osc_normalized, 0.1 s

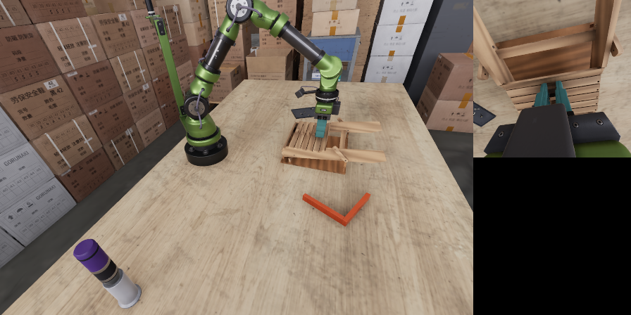R 375 -209 83, 0 1 -100, -74 -68 0, 17. Camera -134 -724 504, 27 76 -60, 91 -40 -10

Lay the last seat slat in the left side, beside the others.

[0.000, 0.000, 0.000, 0.000, 0.000, 0.000, 1.00]
